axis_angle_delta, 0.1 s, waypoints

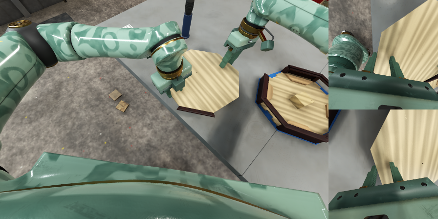R 599 -183 81, -12 14 -98, -63 76 19, 36. L 441 9 81, 12 -14 -98, 63 -76 18, 36. Base. Camera 171 8 490, 43 6 -90, 14 -99 0

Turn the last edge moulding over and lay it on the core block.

right position: -0.3 0.6 0.0; rotation: 0.76 0.53 0.37 1.8; gripper: 3.4
left position: 0.4 -0.3 0.0; rotation: -0.68 -0.73 0.04 1.5; gripper: 3.4
base: 1.5 1.0 -5.2
